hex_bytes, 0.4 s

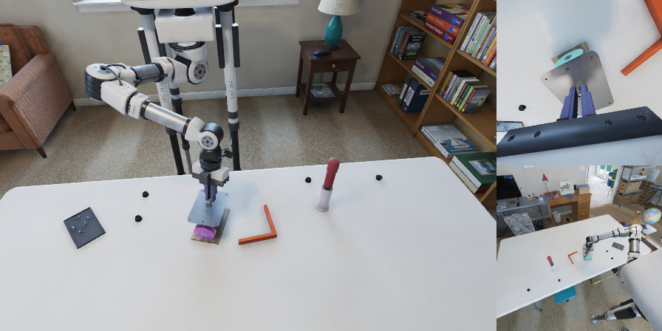R -133 736 626, -8 97 -21, 91 -2 -42, 8. Base. Camera 851, -1 69 73, 100 1 0

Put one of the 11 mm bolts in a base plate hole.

8077FD81E800800800FF6800800800
